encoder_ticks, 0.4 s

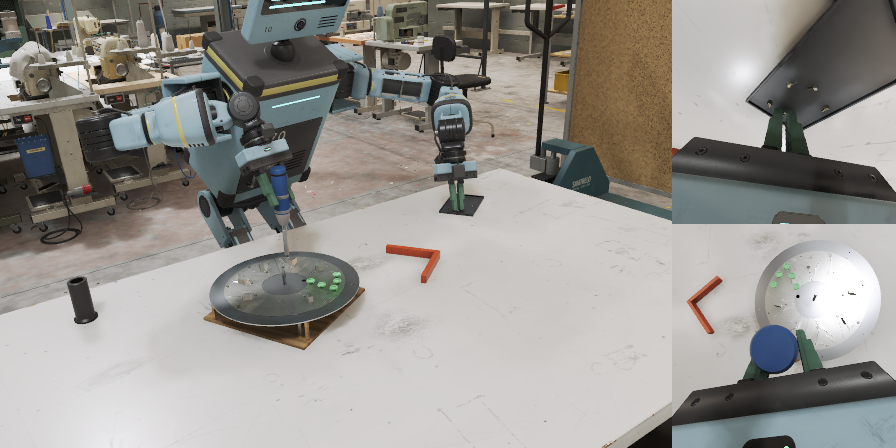R joints 127 72 -87 130 -108 80 -120, 495 -314 195, 50 0 -87, 0 -100 0, 34. L joints 106 55 -89 106 -108 63 -162, 546 246 19, 27 -19 -94, 60 80 1, 6. Torso joints 353. Base. Camera 1489 -1026 645, -69 60 -39, 67 74 -6
3493,2864,1062,3523,816,2959,677,34,3249,2673,1032,3256,821,2767,201,6,353,0,0,2048

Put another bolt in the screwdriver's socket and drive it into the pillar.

3494,2860,1064,3517,818,2960,675,0,3249,2673,1032,3256,821,2766,200,7,354,0,0,2048
